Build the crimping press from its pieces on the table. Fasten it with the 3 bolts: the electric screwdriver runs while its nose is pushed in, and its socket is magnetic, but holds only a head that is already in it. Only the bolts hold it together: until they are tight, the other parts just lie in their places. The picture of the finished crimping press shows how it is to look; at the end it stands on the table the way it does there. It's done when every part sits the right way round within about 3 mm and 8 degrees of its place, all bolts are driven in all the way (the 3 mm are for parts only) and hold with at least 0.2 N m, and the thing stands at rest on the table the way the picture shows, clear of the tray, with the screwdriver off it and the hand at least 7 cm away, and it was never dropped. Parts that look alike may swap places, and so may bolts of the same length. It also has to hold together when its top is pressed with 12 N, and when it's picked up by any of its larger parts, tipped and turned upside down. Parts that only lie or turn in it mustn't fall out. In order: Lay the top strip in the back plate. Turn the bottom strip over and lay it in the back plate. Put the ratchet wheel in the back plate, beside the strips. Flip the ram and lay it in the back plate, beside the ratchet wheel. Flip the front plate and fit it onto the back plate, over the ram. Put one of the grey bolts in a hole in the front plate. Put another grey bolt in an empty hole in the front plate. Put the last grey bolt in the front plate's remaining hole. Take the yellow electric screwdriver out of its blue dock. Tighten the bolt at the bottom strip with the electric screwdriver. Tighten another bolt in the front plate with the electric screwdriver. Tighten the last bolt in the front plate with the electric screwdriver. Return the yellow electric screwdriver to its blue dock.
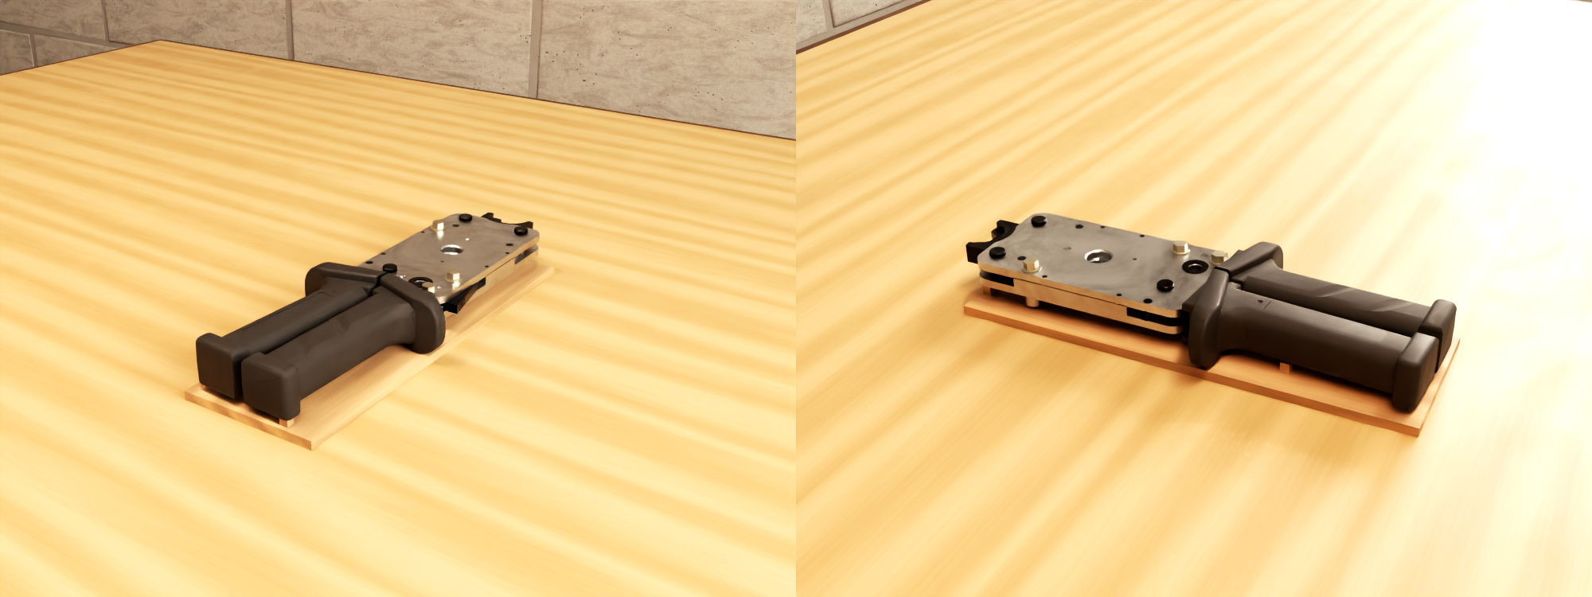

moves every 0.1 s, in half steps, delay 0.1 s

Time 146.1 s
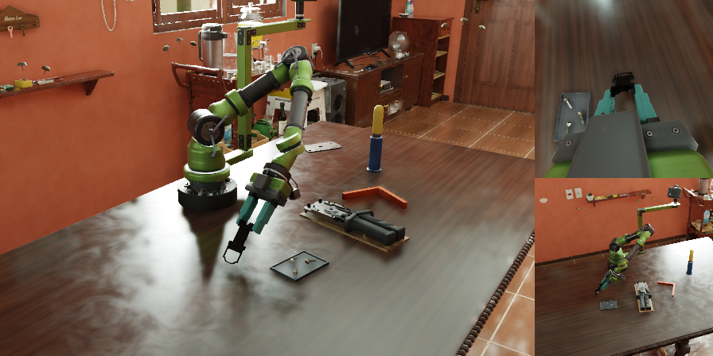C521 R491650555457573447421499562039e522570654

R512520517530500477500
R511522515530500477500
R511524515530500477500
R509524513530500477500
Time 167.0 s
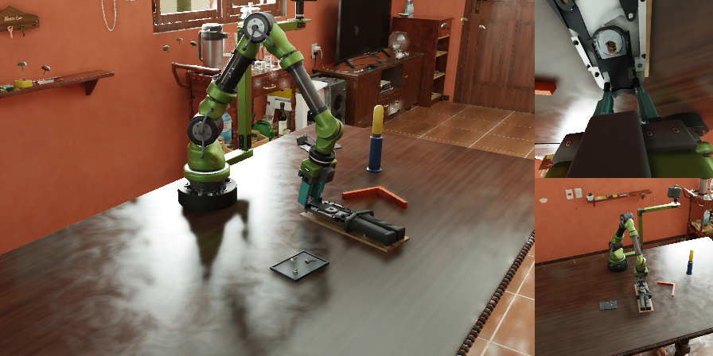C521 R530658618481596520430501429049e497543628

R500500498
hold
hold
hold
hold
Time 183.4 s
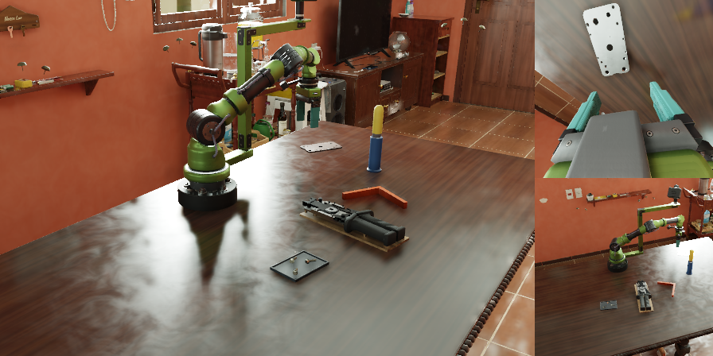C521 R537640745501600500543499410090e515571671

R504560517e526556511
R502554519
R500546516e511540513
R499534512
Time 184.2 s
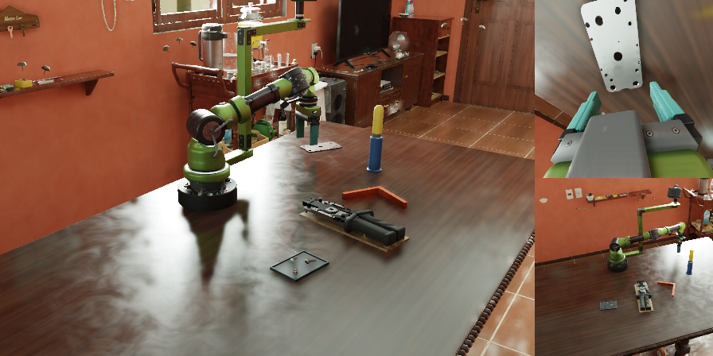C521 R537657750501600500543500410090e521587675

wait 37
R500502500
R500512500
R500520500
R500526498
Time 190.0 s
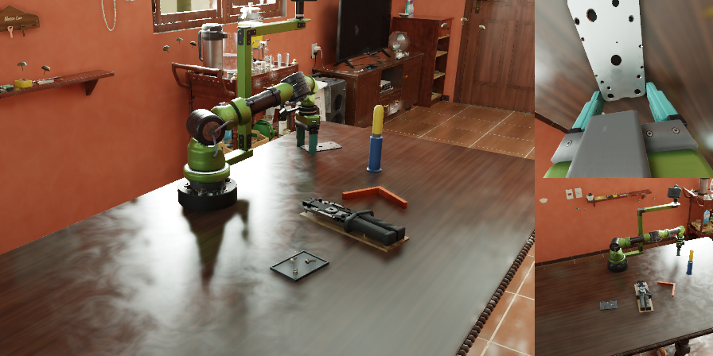C521 R537665750501600500543500410078e522591675

R500500500500500500497
hold
R500500500500500500497
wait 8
R500494500
R500482500
R500468500
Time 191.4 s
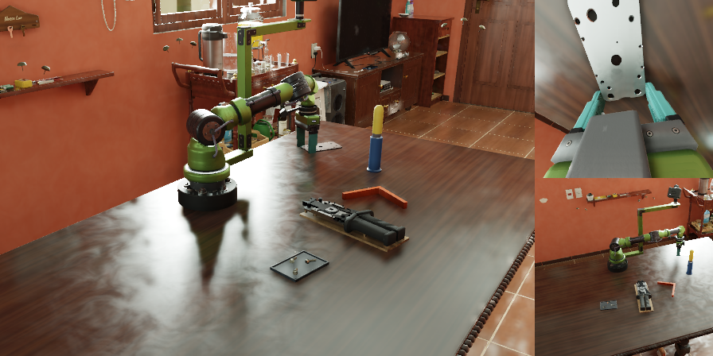C521 R537664750500600500543500410075e522590675

R498450500
R496438499
R495436497e494470490
R489436495
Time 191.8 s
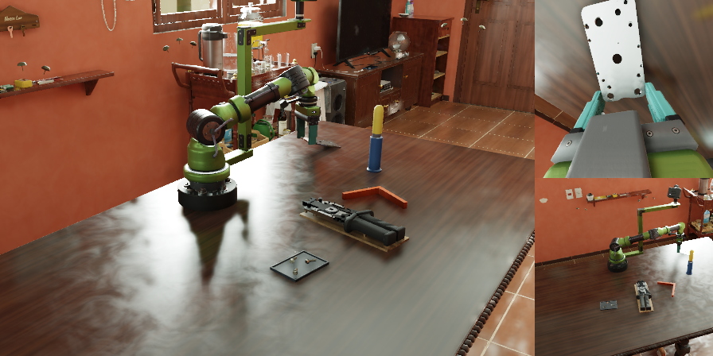C521 R537655750500600500543500409075e520585675

R487434495
R481434493
R472436489
R473442485500498500500
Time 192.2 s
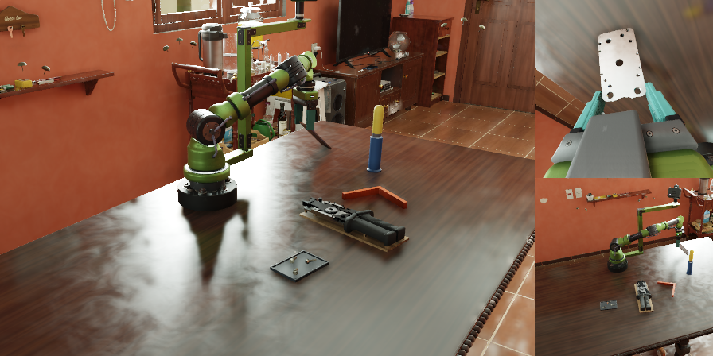C521 R533639748500600500543500410075e518575671

R479448476500496500500
R487462460500494502500e506472458
R494482433497490505500
R499496411497484505500
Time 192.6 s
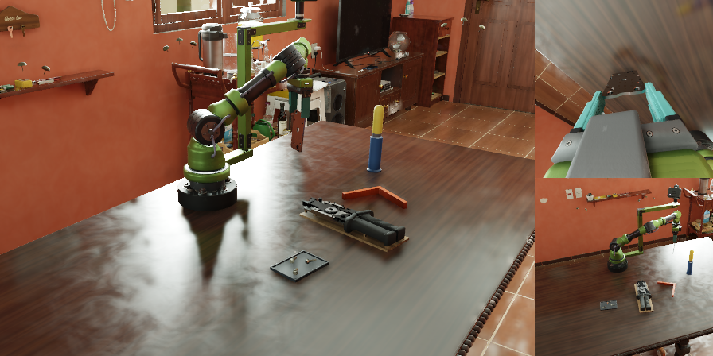C521 R529630743500600500545500411075e517570666

R498498401496482507500
R497498396494482509500e509478412
R495498394494480509500
R496498398494482507500
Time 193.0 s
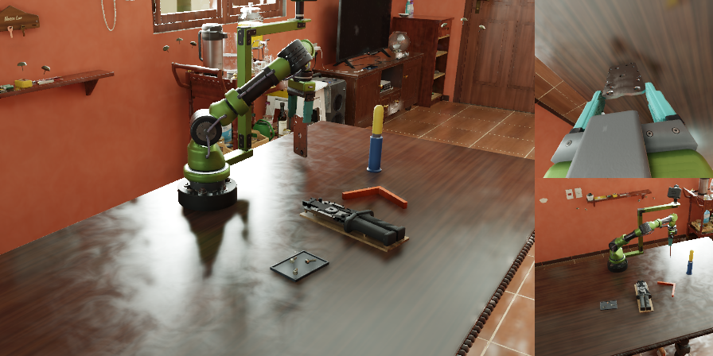C521 R528630719495600496558500418075e520563642

R498498407495484505500
R499498421495486505500e491490438
R501500438497490505500
R504506458497492505500
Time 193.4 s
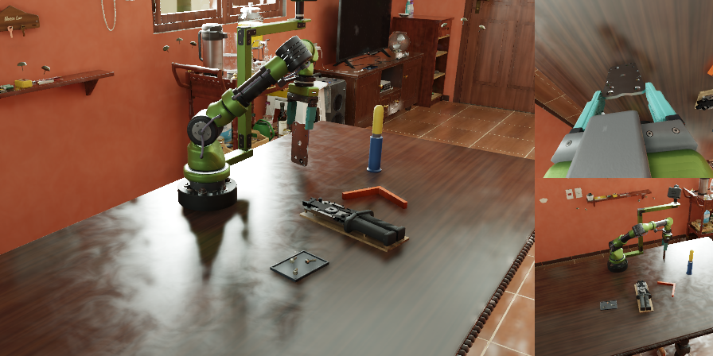C521 R528629701492599492566499425075e518560630

R507514481495496505500
R510518500494498507500
R515512514492500508500
R523508522492500508500
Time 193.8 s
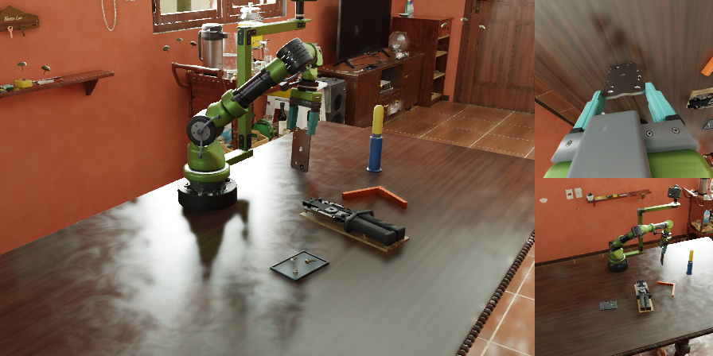C521 R529632696488599488569500428075e519562628

R532512528492500508500
R537516534491500510500
R538520538489500510500
R538522538490500508500
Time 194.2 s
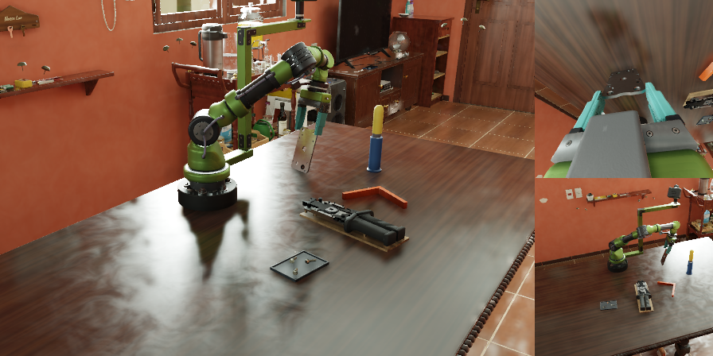C521 R536635703480596481569500427075e523568644

R538526538492500508500
R537530536494500507500
R533534533495500505500
R530540528497500503500
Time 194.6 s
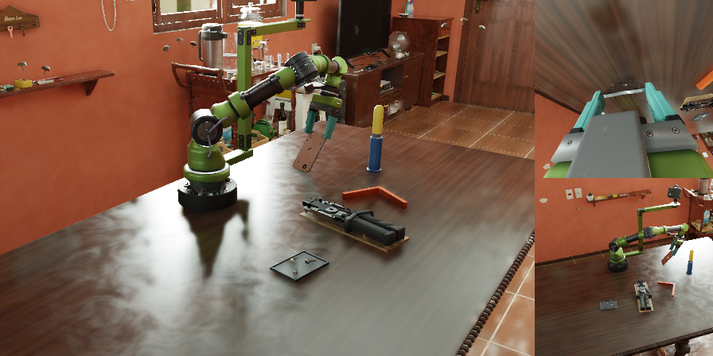C521 R544641711474593475569500428075e525577659

R527546523
R524550520500500500500e507550531
R519550517
R514546512501500496500
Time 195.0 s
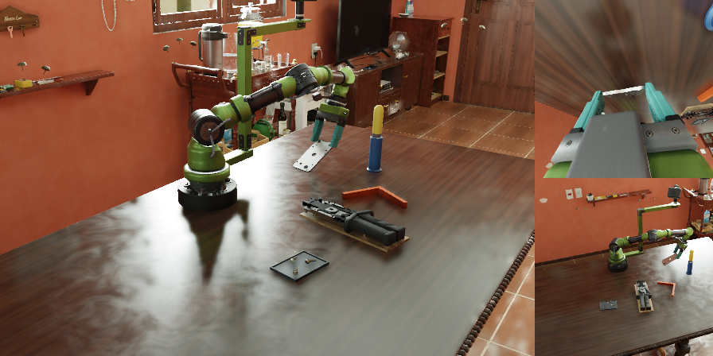C521 R550650716472592474569500427075e526585665

R511540507503500495500
R507532504505500495500
R506526501505500495500
R504524501503500495497
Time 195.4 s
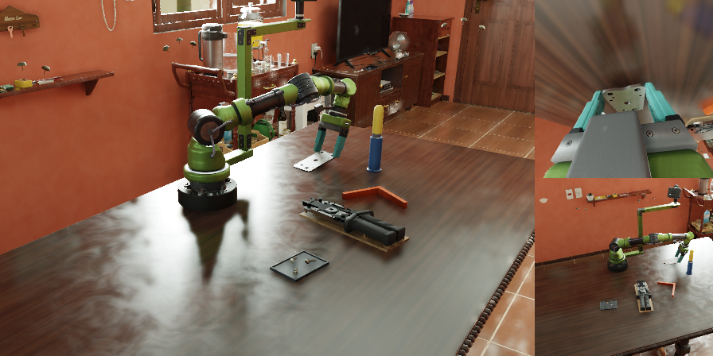C521 R552659718474594476569500427074e527591667

R501518502503498495500
R501514502503498495515
hold
hold
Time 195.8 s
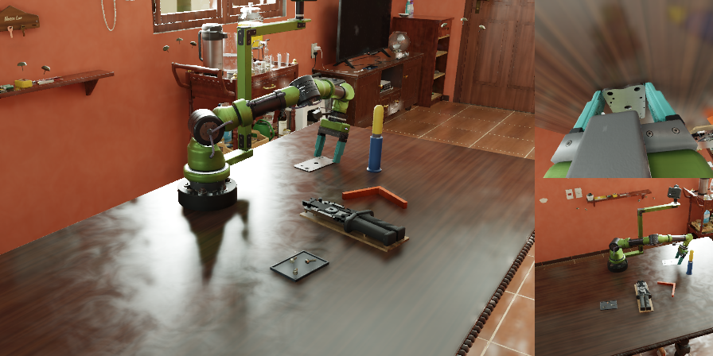C521 R552664719478595479569500427074e528592664

R500498498500500500500
hold
R500500500
hold
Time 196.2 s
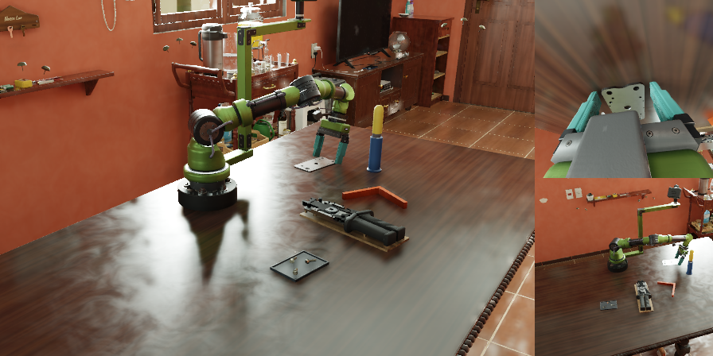C521 R553663718478595479569500427090e528592664

hold
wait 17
R499498498500500498500
R495492495503500497500
R490486491508500494500
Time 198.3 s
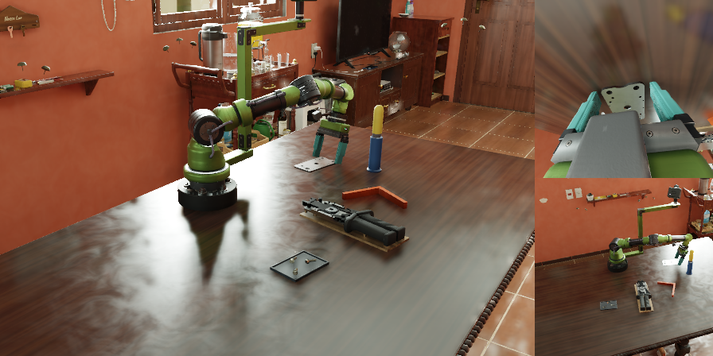C521 R552663718479596479569499427090e528591664

R483482486511500490500e510470443
R476484480512500486500
R475492477514500483500
R473502477517500481500
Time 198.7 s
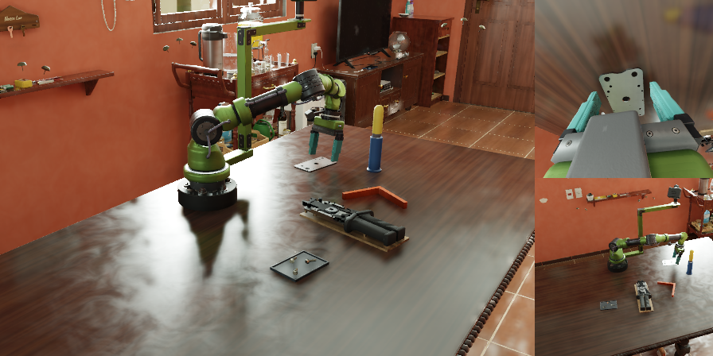C521 R548660714490599489569499427090e530583649

R477514478516500483500
R480522481513500489500e506502450
R485520486508500492500
R490512491505500495500
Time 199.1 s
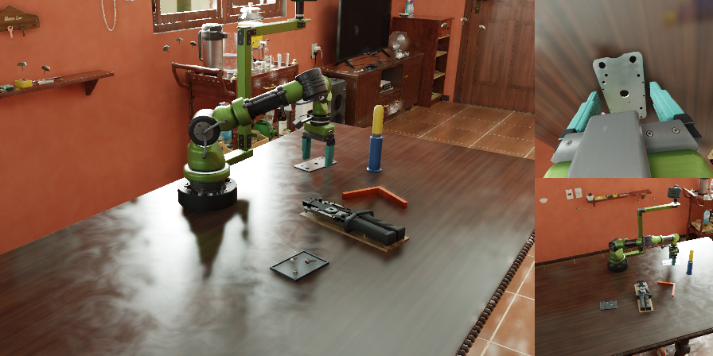C521 R543664710500600499569499427090e531582637

hold
hold
R500500500500500500460
R500502500500500500460
R500500500500500500460
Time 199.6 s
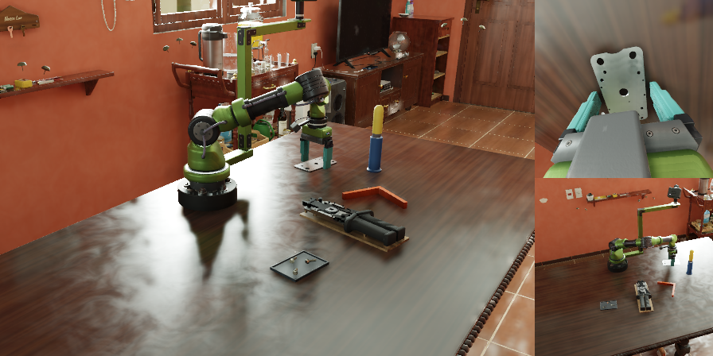C521 R542664709501600500569500427090e531582636

hold
hold
hold
hold
R500500500500500500460
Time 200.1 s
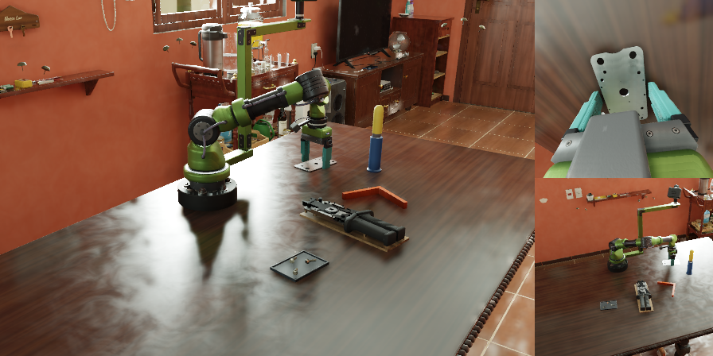C521 R542664709501600500569500427077e531582636

R500500500500500500490
R500500500500500500490
R500500500500500500490
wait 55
R500496500
R500484500
R502476490500494500500
R507476473500486500500
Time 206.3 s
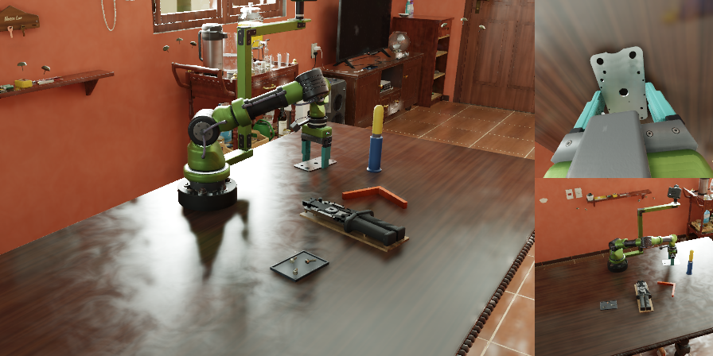C521 R542662709501600500569500428075e531580635

R509484455500478500500
R512488443500472500500
R514490435500468500500e490490442
R515490430500466500500
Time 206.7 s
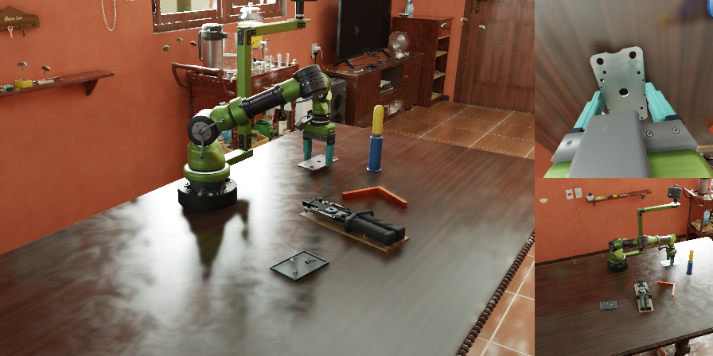C521 R545659698501600501581500442075e528577624

R516490428498464500500
R514490427498464500500
R512490427500464502500
R509490428500464502500e475492442
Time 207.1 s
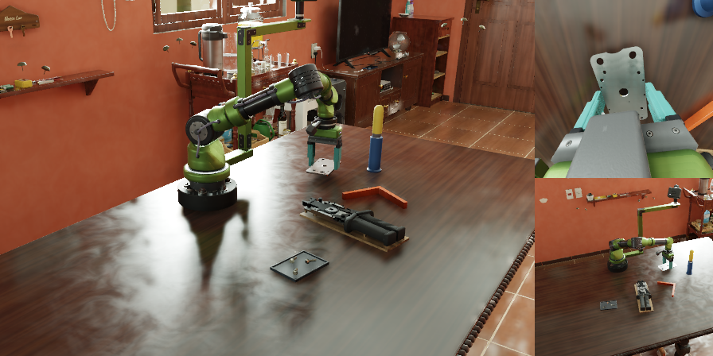C521 R548658684501600500593499463075e525574614

R511490429498464500500
R514488427498464500500
R516488426500464500500
R516490426500462500500
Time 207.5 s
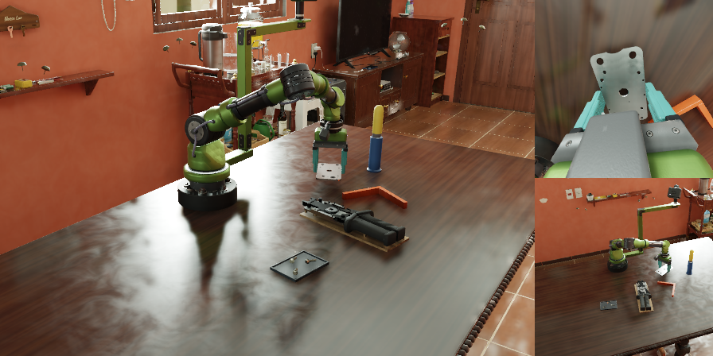C521 R550656668500600500599499490075e519572602

R514490425500462500500e466498455
R514488427500464500500
R514488427500464500500
R512488425498464500500
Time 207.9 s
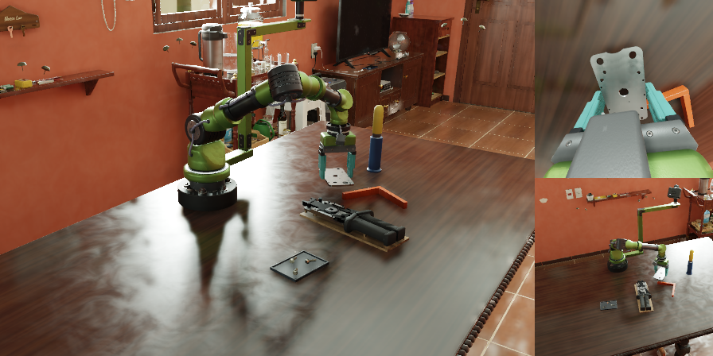C521 R553654652500600500598500518075e511571592

R512490425498464500500
R514490427500464500500
R513490431500464500500e470504470
R512490433498464500500
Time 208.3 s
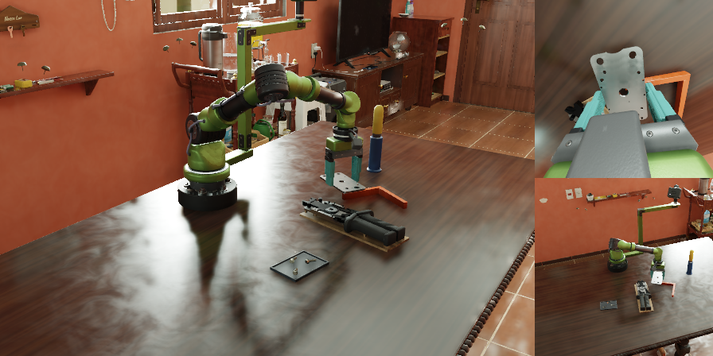C521 R556652633500600500588500547075e501570583

R511492439498468500500
R509492447500474500500
R508494459500480500500
R505496470500486500500
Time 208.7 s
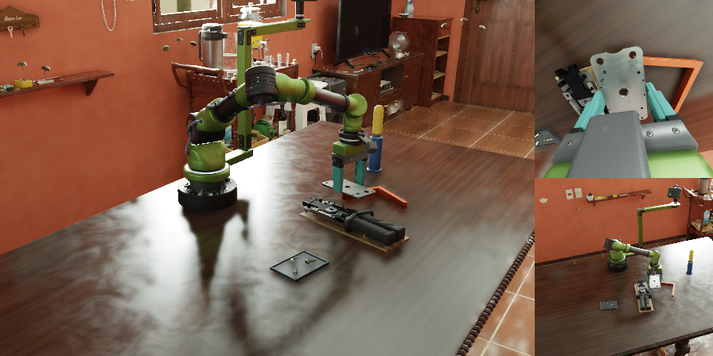C521 R559650621500600500575500566075e496570579

R502498482500492500500
R502498492
hold
hold
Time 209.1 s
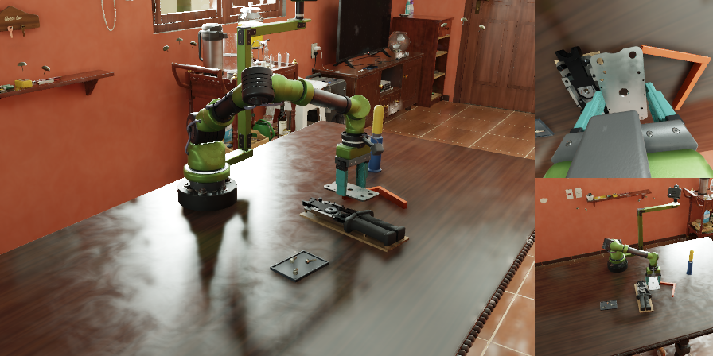C521 R559650617500600500572500570075e496570579

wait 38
R497498495
R488500489500498500500
R478500480
R470498470e465498481
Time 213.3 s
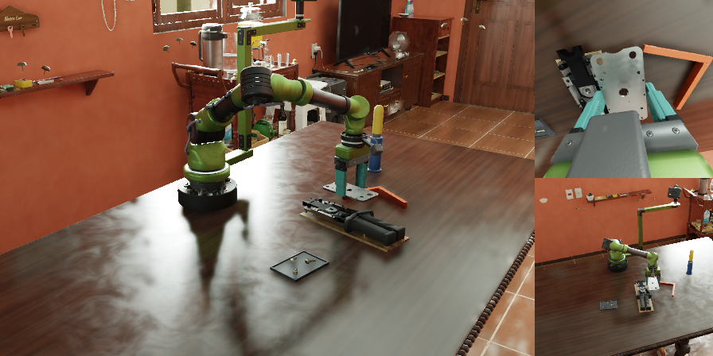C521 R558650616500600500571500570075e494570578

R463498464
R458502461
R460504461501500502500
R463504466
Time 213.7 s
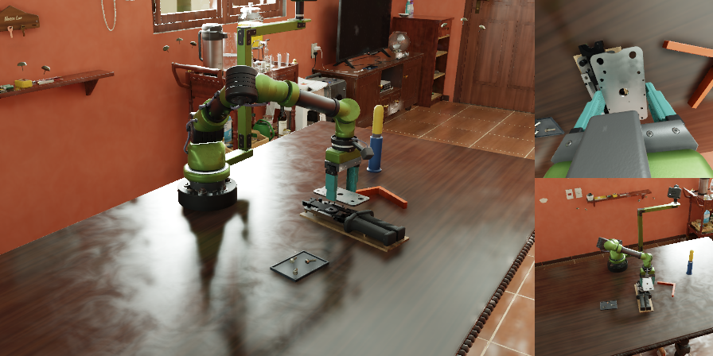C521 R549651608500600500571500570075e483569573

R475508475
R487514486
R496512493
R499504498
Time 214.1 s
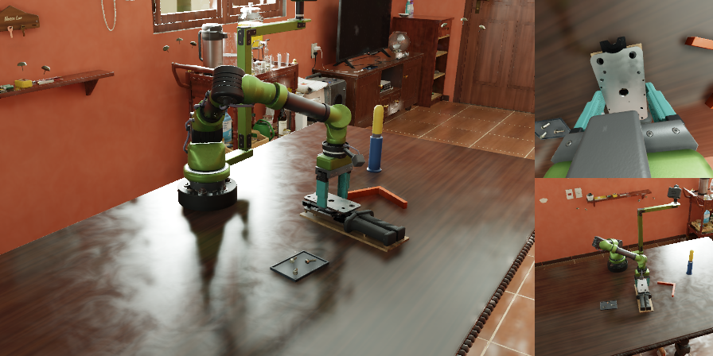C521 R545654603499600500571500570075e479569572

R500500500
hold
hold
R500500500
R502502499
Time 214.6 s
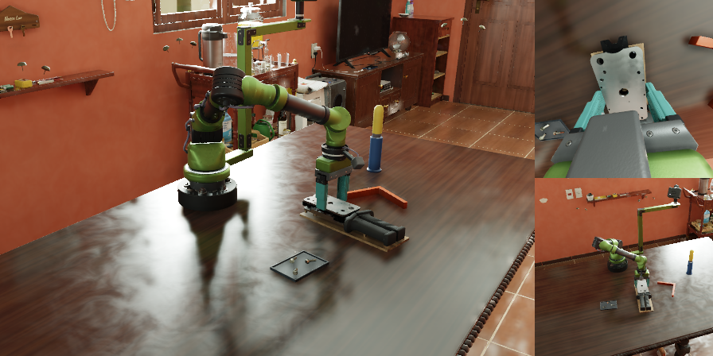C521 R545654603499600500571500570075e479569572

R502504499e503510495
R502506499
R502506499
R500504500
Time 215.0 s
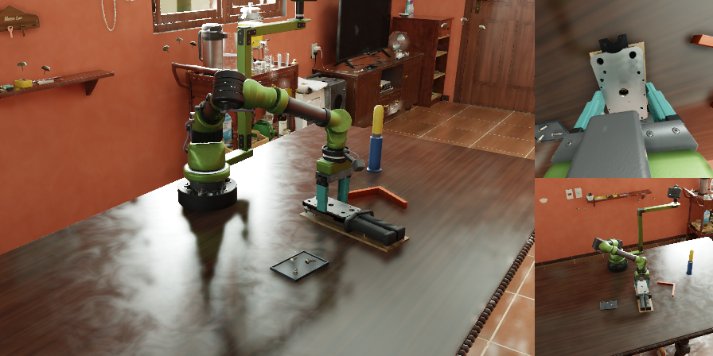C521 R545656603499600500571500570075e480571571

R500506500
R500506500500498500500
R500504500
hold
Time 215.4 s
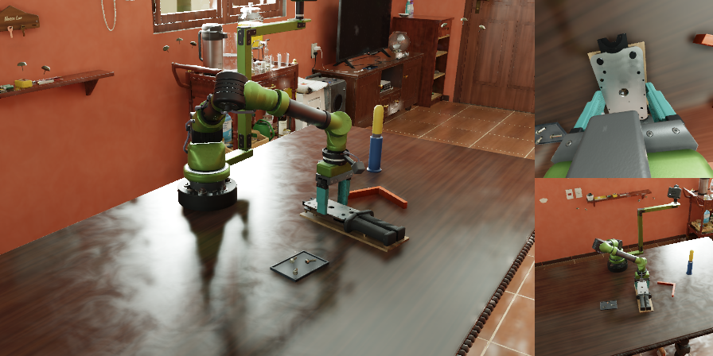C521 R545657603499600500571500570075e480571571

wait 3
R500504500500498500514
R500504500500498500510
hold
hold
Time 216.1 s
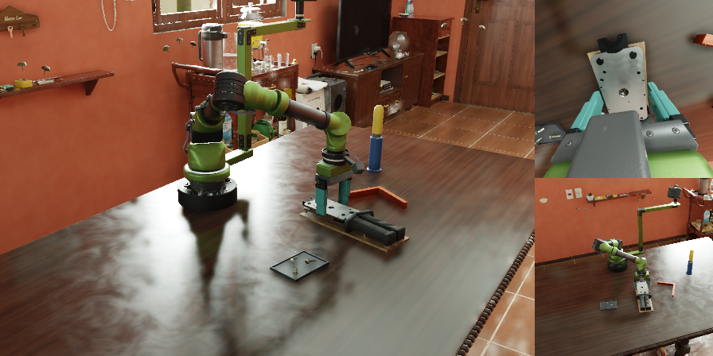C521 R545658603500600500571500571088e480572570

hold
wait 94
R500498500
R500488500
R500476500500502500503
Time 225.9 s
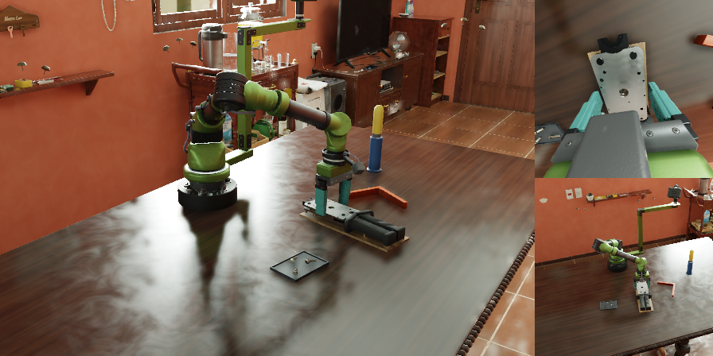C521 R545657603499600500570500571085e480571571

R499472496500508500500
R498476491498514500496
R497484489496524499500
R495492486494530499494
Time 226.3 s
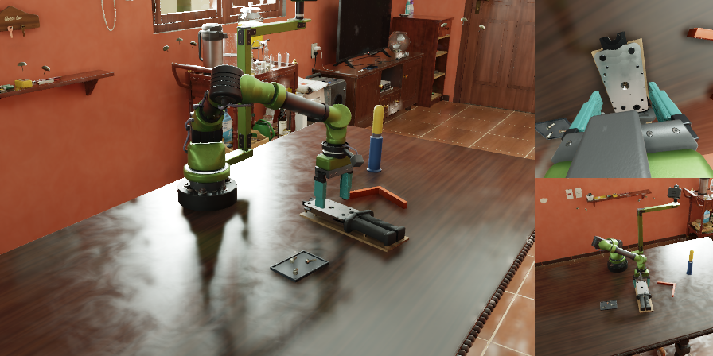C521 R545652601500600499578501563088e478568572

R494496482494534499500e491492502
R495496480494536499494
R494494482492538498500
R494494482492538498500
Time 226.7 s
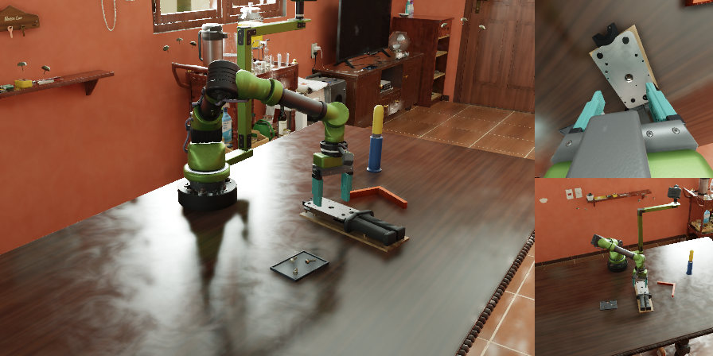C521 R544651598500600495590502543076e476566573

R494494482494536499500e493494502
R494492482494536499496
R494494482494536499500
R494496482494536499500
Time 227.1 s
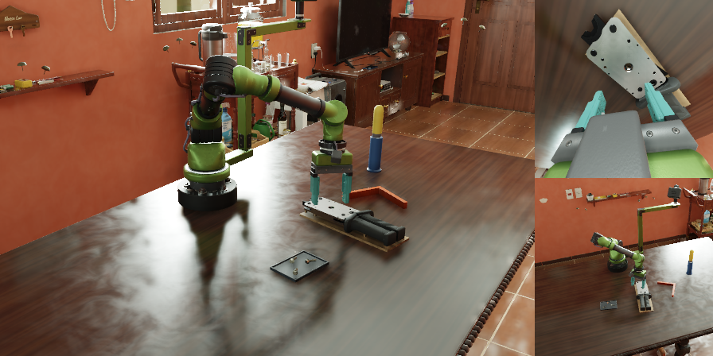C521 R542649593499599489599502512072e474563575

R494496482494538501500
R492494482492538500495
R492494482492536500500e501494504
R492496482494536501500
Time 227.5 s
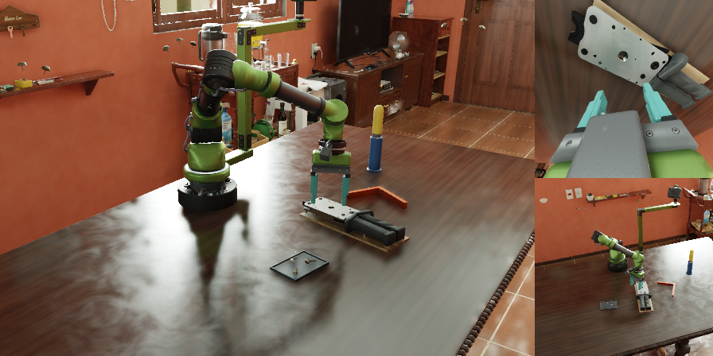C521 R541648590497599485599501486067e474561576

R492498484495536503500
R492496482495536503496
R490496481493538502500
R492498484493538502497
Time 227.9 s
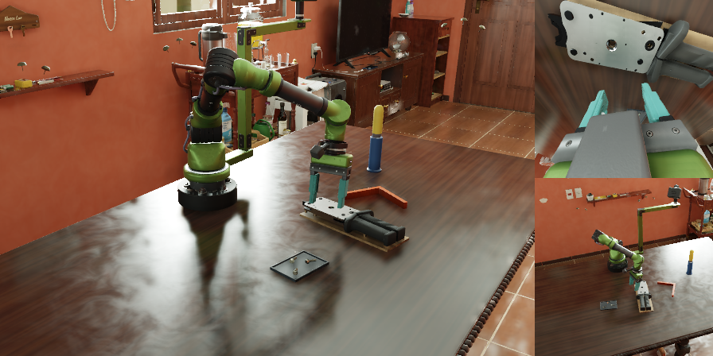C521 R539647586491598483591502459063e475560577

R492498484495536505500e508502500
R490496483495536505500
R490498483495536505500
R492498484495536505496
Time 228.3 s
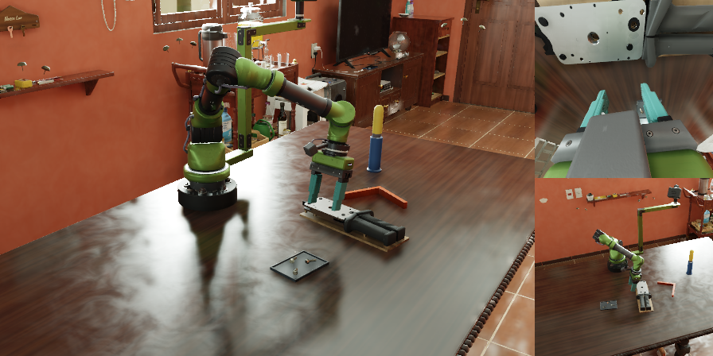C521 R537647581482597482574502432060e477559578

R492498484495538505500
R492498484497538505500
R492498484497536505500e505508495
R491498485497536505495
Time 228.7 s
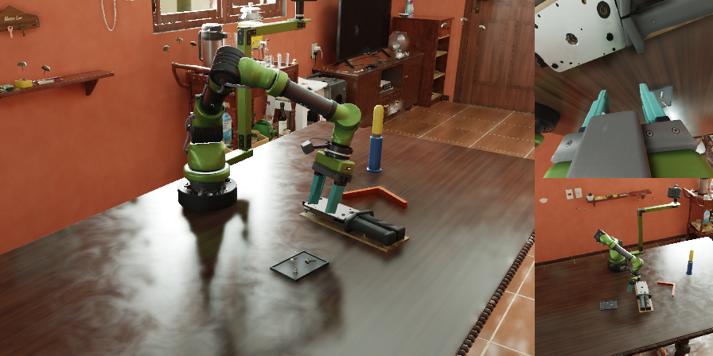C521 R535646578473595486551502414056e479560579

R491498485497536505500
R493498486497536505500
R493500486499538506500
R493500486499538506496
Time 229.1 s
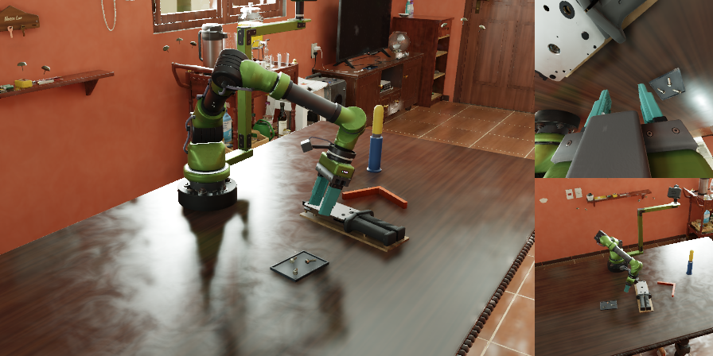C521 R533646575466594493525501403051e481561578

R493498486499536506500
R491500485501536506500e503514488
R491500485501536506500
R493500488501536506495
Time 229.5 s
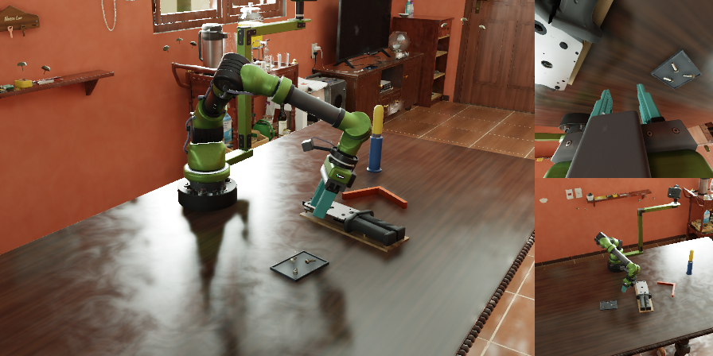C521 R531646572462592502500502400047e481563577

R495500488501538506500
R495500488501538506500
R493500488502536507500
R493500488502536507496e497516487
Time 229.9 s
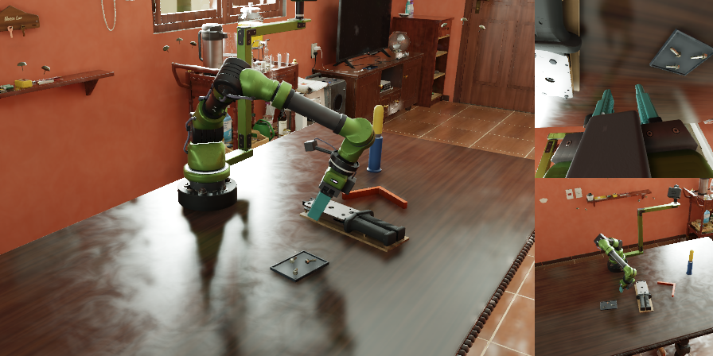C521 R530646569459590515469502405042e482566575

R493500486502536507500
R495500486502536507500
R495500488503538505500
R495500486503538505500
